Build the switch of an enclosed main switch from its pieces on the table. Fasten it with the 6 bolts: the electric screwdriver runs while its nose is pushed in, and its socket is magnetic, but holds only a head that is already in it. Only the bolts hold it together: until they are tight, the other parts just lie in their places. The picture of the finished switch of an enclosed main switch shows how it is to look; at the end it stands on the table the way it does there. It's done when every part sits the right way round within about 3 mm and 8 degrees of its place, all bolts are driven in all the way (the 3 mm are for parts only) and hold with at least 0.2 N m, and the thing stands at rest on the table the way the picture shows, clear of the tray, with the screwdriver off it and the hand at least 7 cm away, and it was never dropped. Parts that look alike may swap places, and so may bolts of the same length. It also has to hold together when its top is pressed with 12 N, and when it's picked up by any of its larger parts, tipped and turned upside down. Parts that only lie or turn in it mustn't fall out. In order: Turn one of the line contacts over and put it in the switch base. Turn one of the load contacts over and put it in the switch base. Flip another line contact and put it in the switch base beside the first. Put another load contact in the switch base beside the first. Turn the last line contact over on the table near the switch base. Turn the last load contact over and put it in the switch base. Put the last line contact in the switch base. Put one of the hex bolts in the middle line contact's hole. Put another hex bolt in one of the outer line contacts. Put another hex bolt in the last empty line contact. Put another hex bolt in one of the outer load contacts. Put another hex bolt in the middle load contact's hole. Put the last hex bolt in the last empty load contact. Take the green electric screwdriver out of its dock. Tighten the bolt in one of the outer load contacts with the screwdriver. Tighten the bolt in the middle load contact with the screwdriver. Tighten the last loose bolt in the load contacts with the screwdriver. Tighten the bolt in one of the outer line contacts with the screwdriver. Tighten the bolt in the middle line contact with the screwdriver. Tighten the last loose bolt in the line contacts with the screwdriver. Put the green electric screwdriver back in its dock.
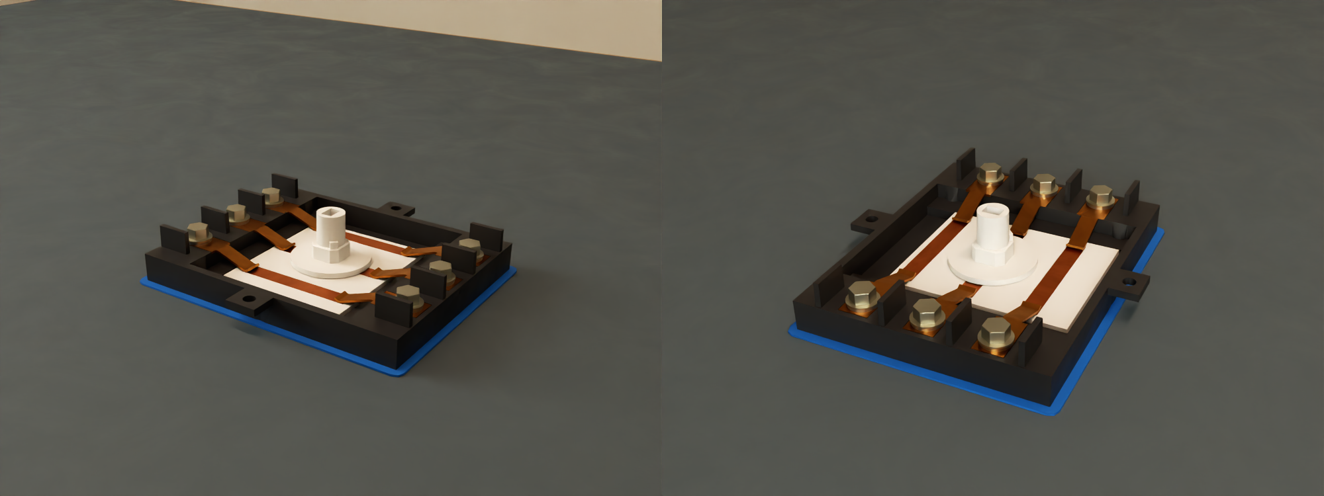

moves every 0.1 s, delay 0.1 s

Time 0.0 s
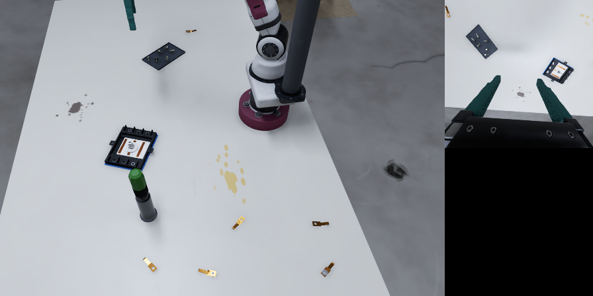C551 R439653494500600499514500401080

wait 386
R500501501500501500500
R501503504500504499497
R504508511500511498500
R506513519500519497492
R509518527501526495500
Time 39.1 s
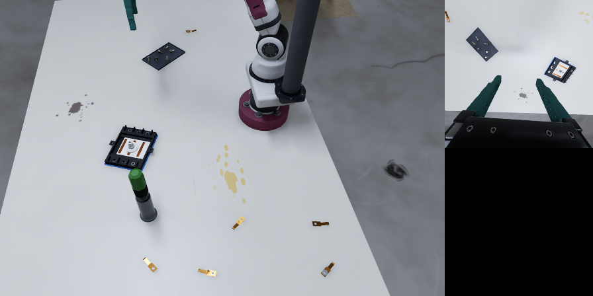C551 R440655498501600499503499400072

R511522533502531494496
R511523535502533494500
R511524535502534495495
R512523535503534495500
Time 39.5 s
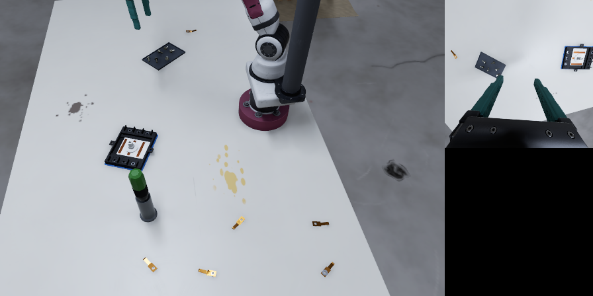C551 R444665512510600498458502409063

R512523536504533495496
R512523537504533495500
R512524537504533496495
R512524537505533496500
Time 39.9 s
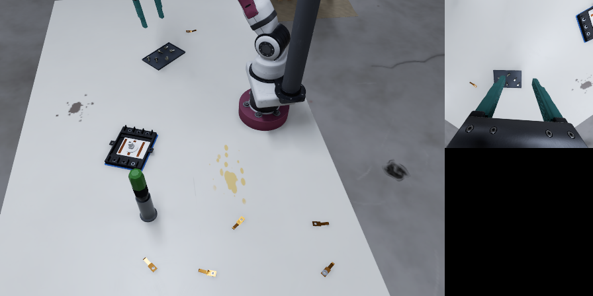C551 R450675528516599495420510440054

R511525537506534496496
R511525537506534496500
R511524537507533497495
R511524537508533497500
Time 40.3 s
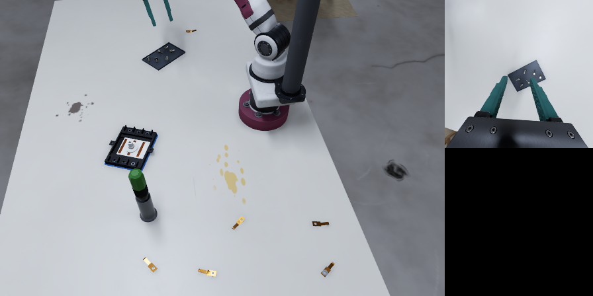C551 R455685544519598493403518487045

R512525537508533498495
R512525538508533498500
R512524539508533499495
R512525539509533499500
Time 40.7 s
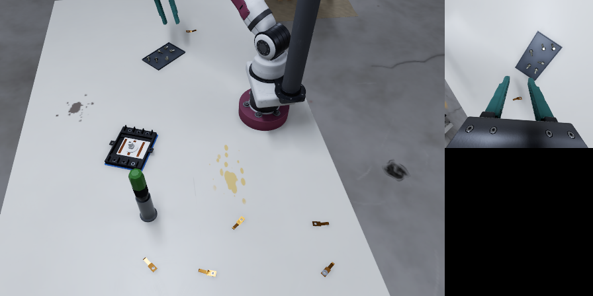C551 R460695558520598493407521531040

R511525539510533499496
R511526539511533500500
R511526539511533501495
R511526538511532502500
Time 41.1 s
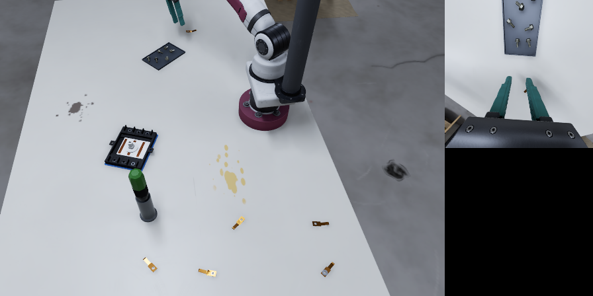C551 R465705574519598495434516574031

R511526537511530502500
R509523530510524502500
R506519522507517502500
R502513513505509501500
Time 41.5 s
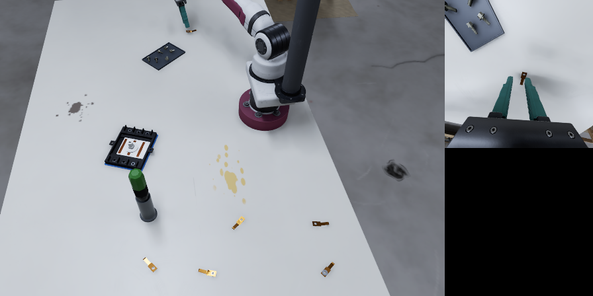C551 R471717589516599501475503597026

R500507506503503501503
hold
hold
R499499500500500500495
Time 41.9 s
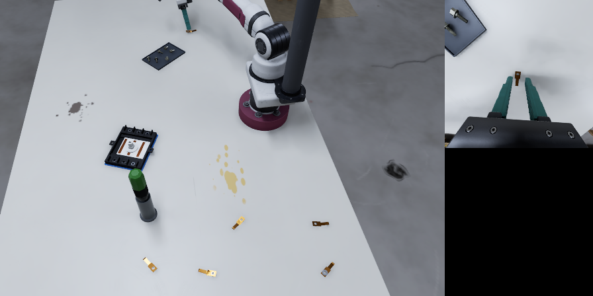C551 R471720592515599503480500598029

R499500500
hold
hold
hold
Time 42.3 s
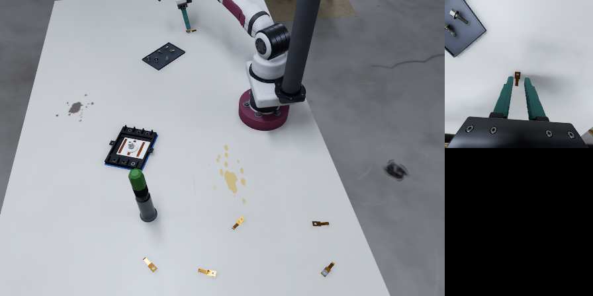C551 R471720592515599503480500598024

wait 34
R500501500
R501504499500500500503
R501508498
R501511497500500500494
R501510499
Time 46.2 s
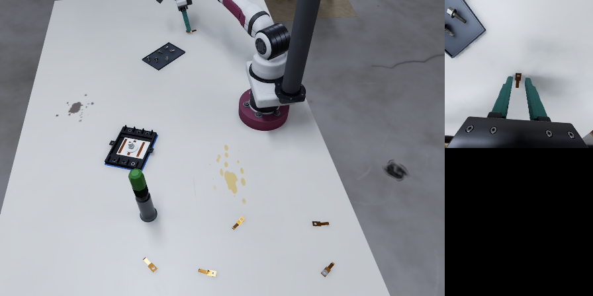C551 R471723591515599503480500598027

R500508500
R500504500500500500504
R500502500
hold
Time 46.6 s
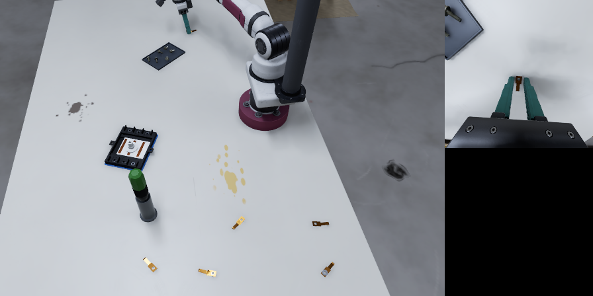C551 R472725591515599503480500598021

hold
R500500500500500500479
hold
hold
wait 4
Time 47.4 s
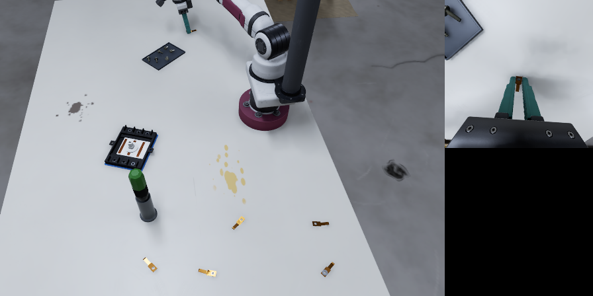C551 R472725591515599503480500598013

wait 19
R500499500
R500497500
R500491498499499500500
R499483495498498501500
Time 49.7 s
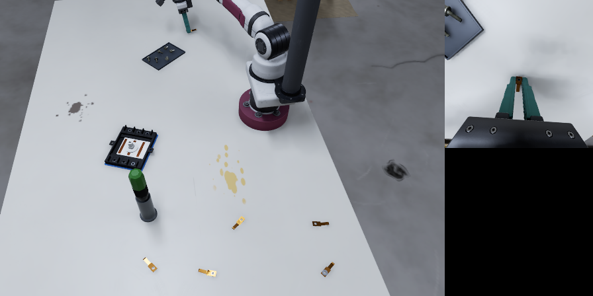C551 R472723591515599503480500598013

R495477485494495504500
R492474472488491507500
R489475461484487511500
R487477455481485514500
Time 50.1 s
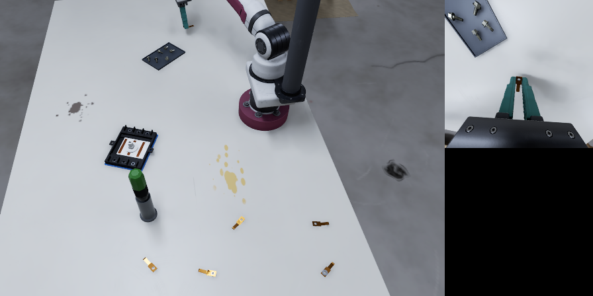C551 R469714583508599494470508595013

R486480451480485516500
R485483448480485517500
R484486447481485519500
R484488448481486520500
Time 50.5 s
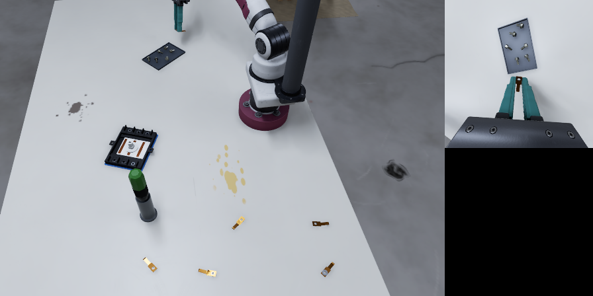C551 R462706559487593465443522579013

R484491448480488521500
R484493448480489522500
R484496448481491523500
R484500448482494523500
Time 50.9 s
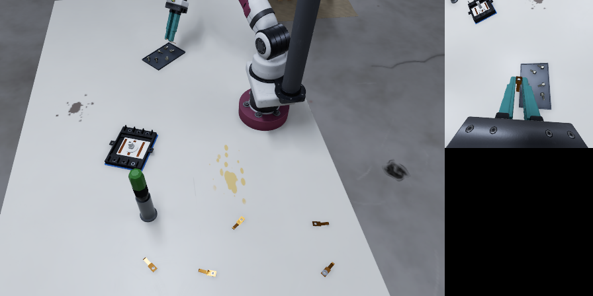C551 R454703537468573440425519563013

R484503448482496522500
R484505448483497521500
R484508448484499520500
R484510449485502519500
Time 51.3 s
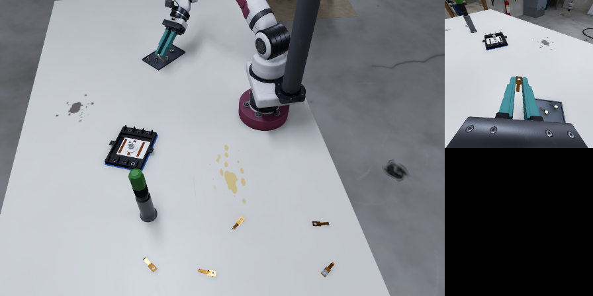C551 R448705518455548425418510556013

R485514452487503517500
R485518454489504514500
R489520464493504510500
R494520476496503506500
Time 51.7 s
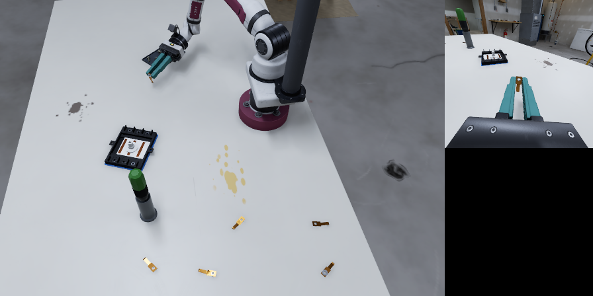C551 R441712496442522421420501559013

R497515487498501503500
R499508495
R500503499
R500501500
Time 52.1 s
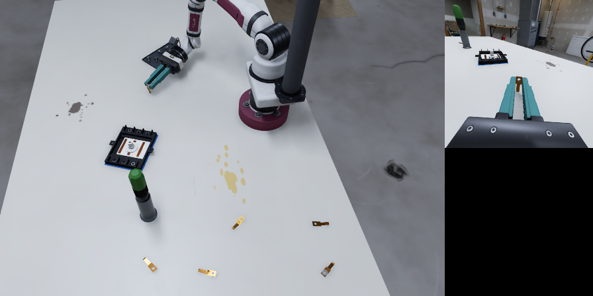C551 R440717493441519422420500560013

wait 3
R500501500500500501507
R500502500
R500502500
R500503500
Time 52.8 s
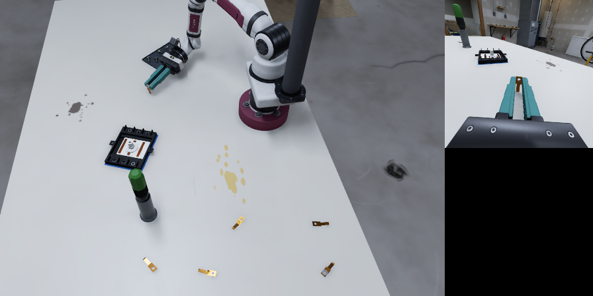C551 R440717493441519422420499560013

R501502501
R503502503
R504502504501500499500
R504503505503500497500
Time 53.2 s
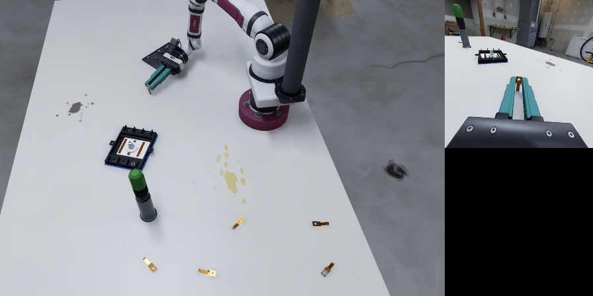C551 R441718494441518422420499560014

R504503505505500496500
R504503505508500494500
R504503505511500492507
R504503505514500490500
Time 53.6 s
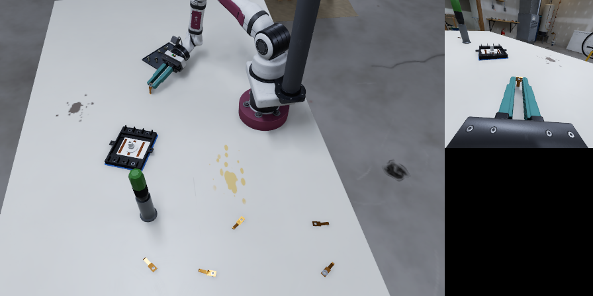C551 R442718496441527423421500561014

R504503505516500488500
R504503505517499487500
R503503505516499487500
R503504505517500488500
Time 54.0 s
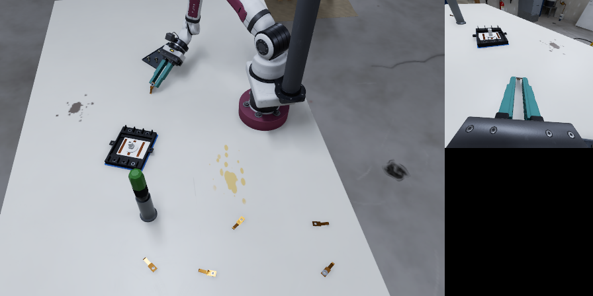C551 R445720499450555434420500560014

R504504505517500488500
R504504504517500487500
R503505503517500487500
R503505503517499487500
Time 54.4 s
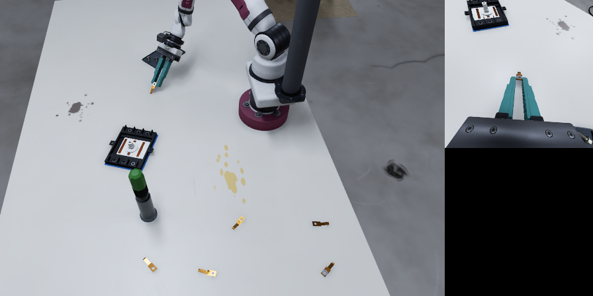C551 R446722501462578450421500561014

R503505503516499487500
R502506502516500488500
R501506502517500488500
R501506501517500487500
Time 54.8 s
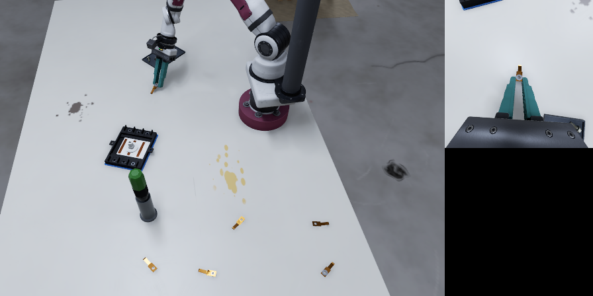C551 R448724502477593470420500560013

R501504502516500488500
R501503501515500489500
R501503501513500491500
R500503501510501493500
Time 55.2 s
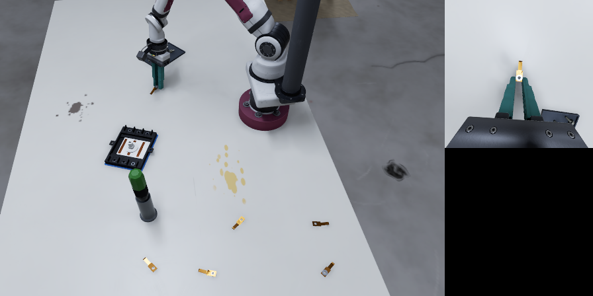C551 R448725502494600492420500560014

R500502501506501496500
hold
R501500500500500500514
R501500500500500500511
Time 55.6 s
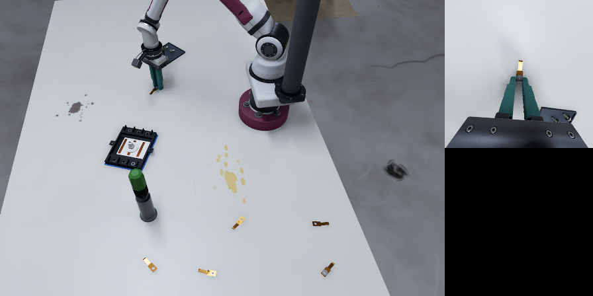C551 R448726503499600499420499560014

R500500500
hold
hold
hold
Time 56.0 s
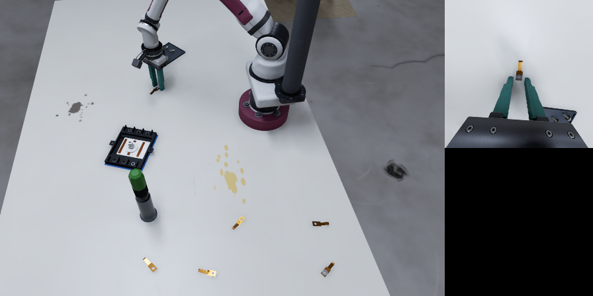C551 R448726503499600500420499560025

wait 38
R499500499
R498499498500500500503
R496498495
R494497491500499500495
R492498488
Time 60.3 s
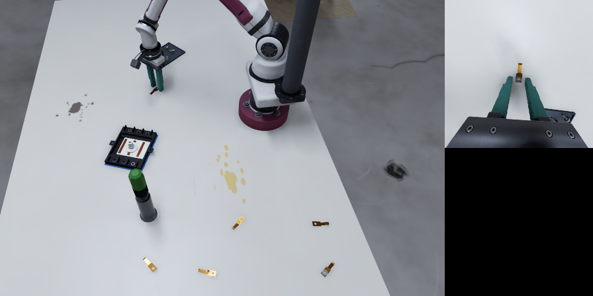C551 R447725500499600500420499560028

R491499487499499500488
R493500490
R496502494
R498503497
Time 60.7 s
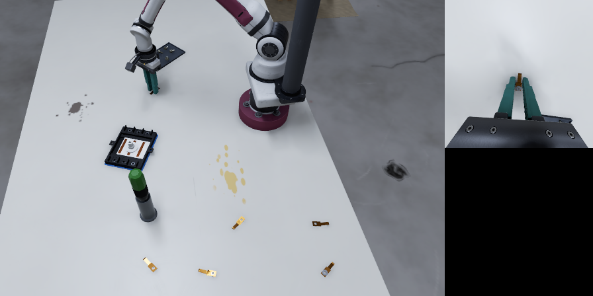C551 R444725496499600499419500559016

R499502499
hold
hold
R500500500500500500485
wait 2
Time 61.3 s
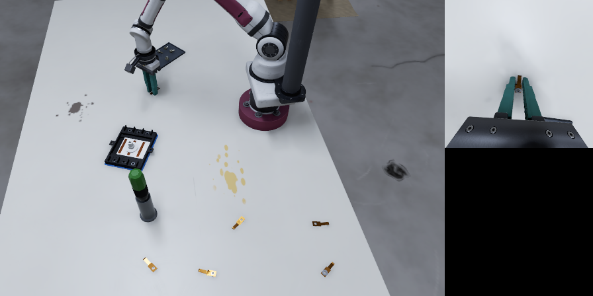C551 R444726496499600499419500559015

hold
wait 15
R499499500
R499495498
R500490496
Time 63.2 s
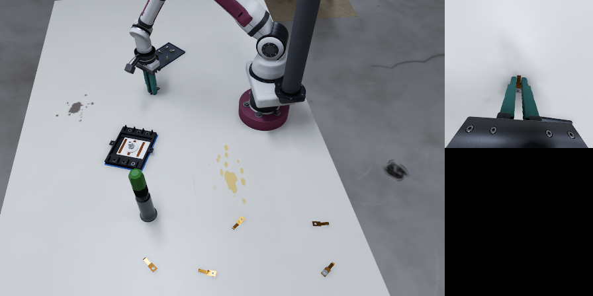C551 R443726496499600499419500559010

R500486489501498499500
R500484477501495498500
R500484465500493498500
R502486457500492497500
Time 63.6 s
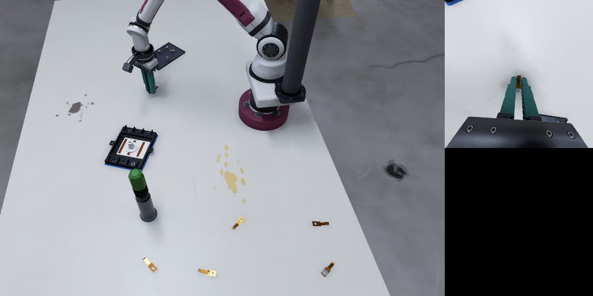C551 R443719489500600500417500555010

R502488452500491496500
R502491450500490496500
R503494450501490496500
R502495449501490497500
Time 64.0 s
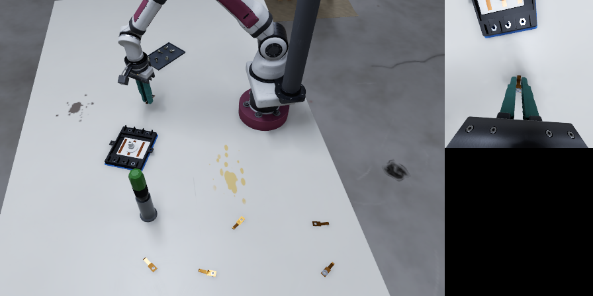C551 R444715471504600502411503545010

R502497449501490497500
R502500450501490498500
R502503456501492498500
R502505464501494498500
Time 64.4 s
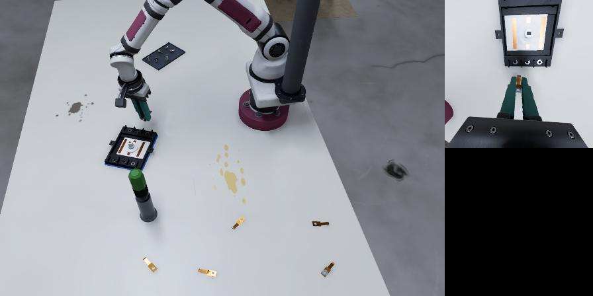C551 R445713448508599507405506530010

R501505475500496499500
R500504486500497500500
hold
hold
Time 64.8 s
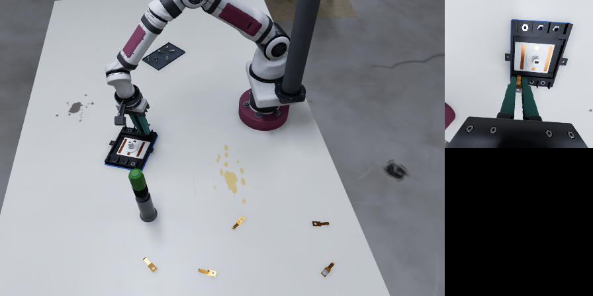C551 R445715439509599509403507525010

hold
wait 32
R500501499
R498504498
R497507497
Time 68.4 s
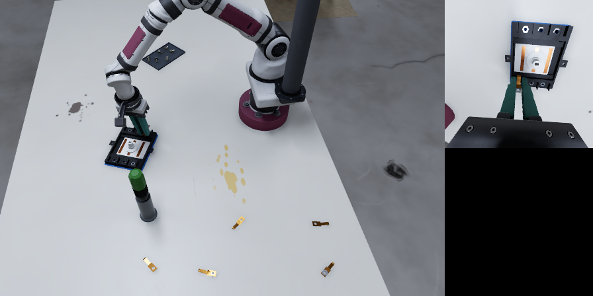C551 R445716438509599509403507525010

R498509498
R499510499
R500509500
R500507500501500500500
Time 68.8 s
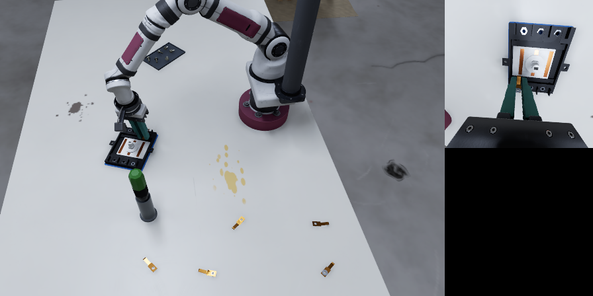C551 R444720438509599509403507525010

R500506500
R500505500
R500504500
R500503500
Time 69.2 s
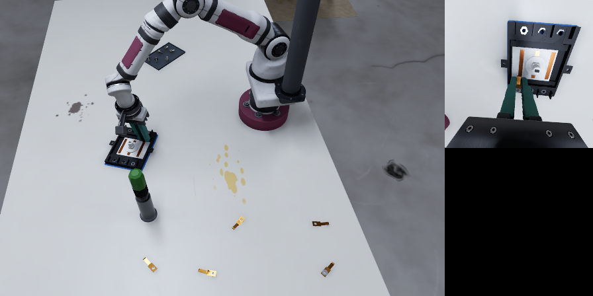C551 R444722438509599510403507525010

R500503500
R500502501
hold
R499500501
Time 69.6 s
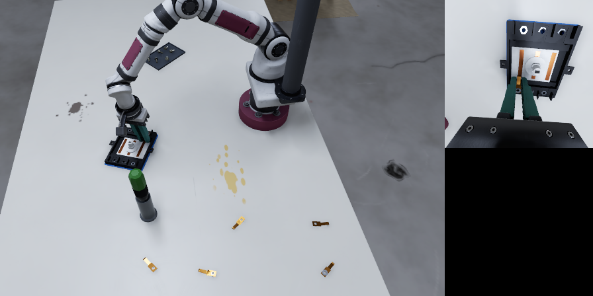C551 R444723438509599510403507525010

R499500501
R499500501
R500500501500500501500
R500500501500499502500
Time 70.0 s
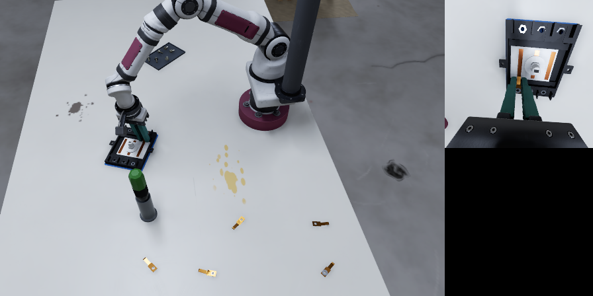C551 R444723438509599509403506525010

R500500500501499504500
R500500500501500504500
R500500500501500503500
R500500500501500502500
